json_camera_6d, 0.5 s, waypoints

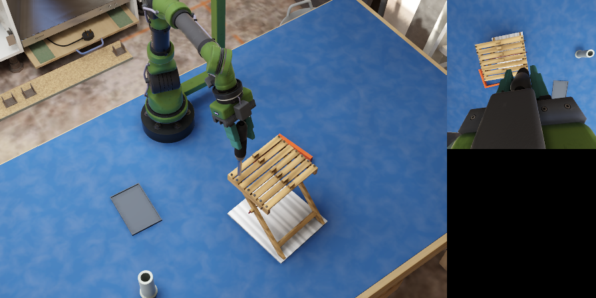R 46 -25 1522, 25 77 59, -73 55 -41, 34. Camera 1605, 0 -59 -81
{"arm": {"position": [0.046, -0.025, 1.522], "rotation": [0.639, 0.324, -0.697, -0.726, 0.553, -0.409], "gripper": 0.034}}

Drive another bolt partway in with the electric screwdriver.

{"arm": {"position": [0.039, -0.015, 1.519], "rotation": [0.639, 0.325, -0.698, -0.727, 0.553, -0.408], "gripper": 0.000}}
